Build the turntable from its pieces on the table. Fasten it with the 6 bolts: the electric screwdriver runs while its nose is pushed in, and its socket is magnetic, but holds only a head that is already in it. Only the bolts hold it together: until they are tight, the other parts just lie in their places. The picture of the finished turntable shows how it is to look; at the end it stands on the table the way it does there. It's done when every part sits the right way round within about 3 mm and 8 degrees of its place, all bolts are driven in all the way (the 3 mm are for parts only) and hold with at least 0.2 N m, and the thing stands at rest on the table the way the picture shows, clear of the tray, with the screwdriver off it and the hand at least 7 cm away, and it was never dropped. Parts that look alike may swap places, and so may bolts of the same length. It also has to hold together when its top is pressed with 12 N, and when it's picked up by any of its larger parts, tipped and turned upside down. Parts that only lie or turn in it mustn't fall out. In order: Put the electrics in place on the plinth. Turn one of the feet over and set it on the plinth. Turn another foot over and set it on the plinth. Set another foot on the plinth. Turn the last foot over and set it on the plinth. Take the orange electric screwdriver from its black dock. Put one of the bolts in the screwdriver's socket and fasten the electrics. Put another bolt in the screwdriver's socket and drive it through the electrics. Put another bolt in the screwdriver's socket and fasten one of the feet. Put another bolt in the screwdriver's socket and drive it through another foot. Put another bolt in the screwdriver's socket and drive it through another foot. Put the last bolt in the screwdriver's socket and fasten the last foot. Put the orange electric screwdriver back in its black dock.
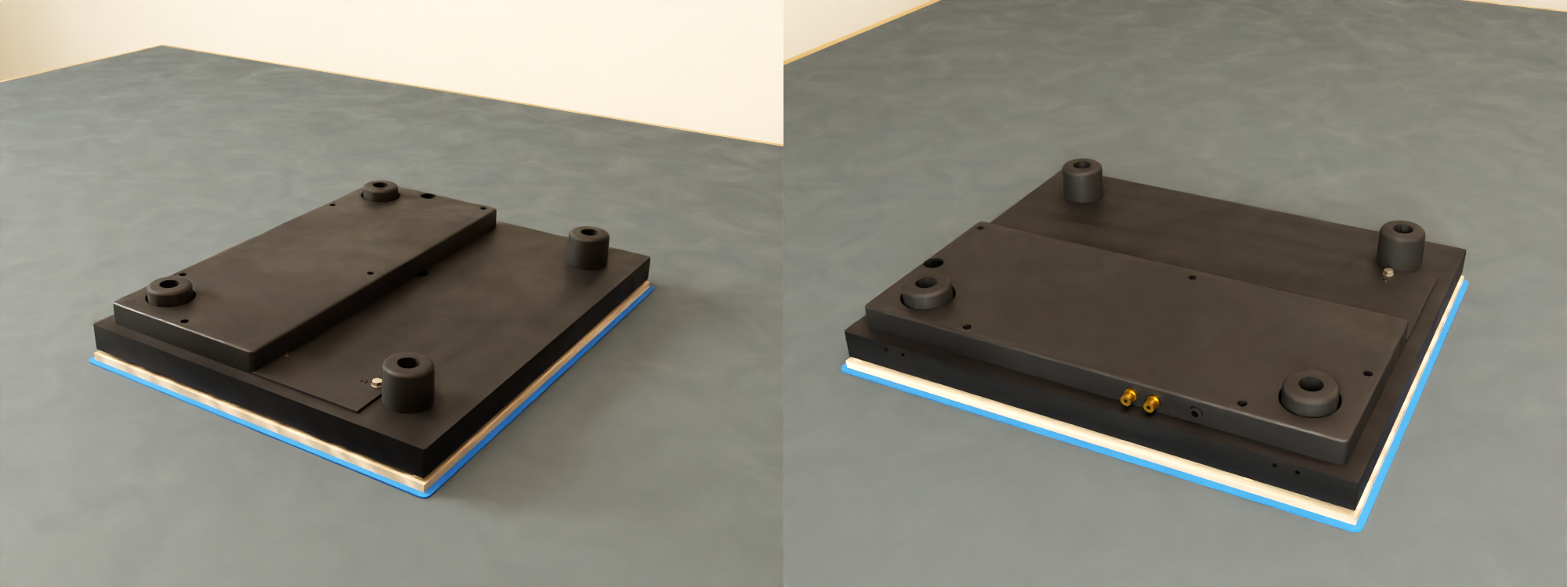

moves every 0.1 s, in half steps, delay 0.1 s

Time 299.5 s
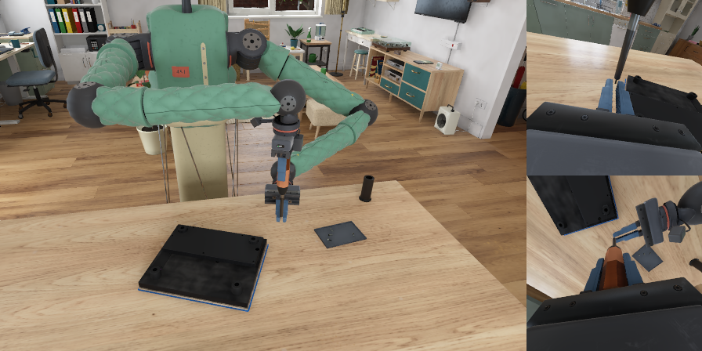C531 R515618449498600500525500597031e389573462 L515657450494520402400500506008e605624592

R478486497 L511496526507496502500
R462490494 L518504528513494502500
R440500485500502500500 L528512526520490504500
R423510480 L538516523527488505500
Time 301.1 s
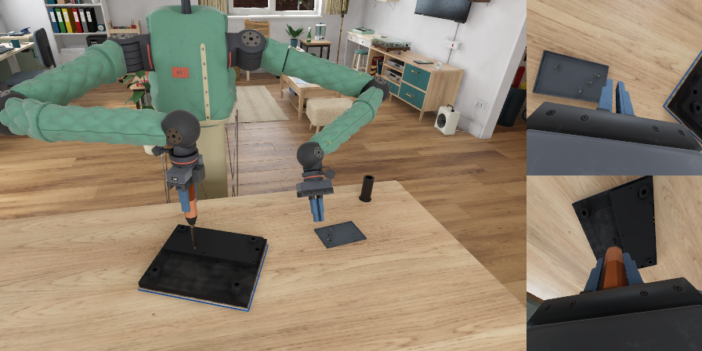C531 R448633429498600500525500597031e327581467 L549673467513585448406493465008e615601596

R411512476 L543518525532484506500
R417514480 L544516523532486506500
R437512488 L537514521530488507500
R457506492 L529512517525490504500
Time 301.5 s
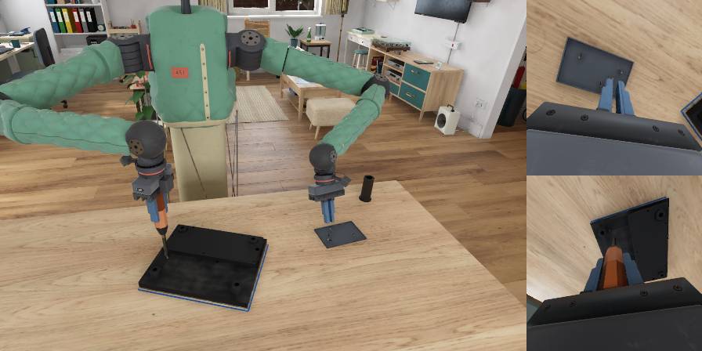C531 R431637425498600500525500597031e314583471 L558677472513594470411498455008e615599595

R475502494 L521508512516492503500
R489500498 L511502507509496501500
R494500500 L504498505504498501500
hold
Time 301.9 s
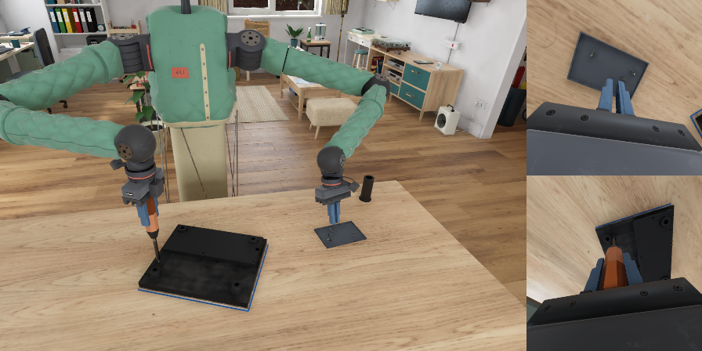C531 R428638424498600500525500597031e311583473 L562679473512597478412500452008e615599594

R497498503
R497498503
hold
hold
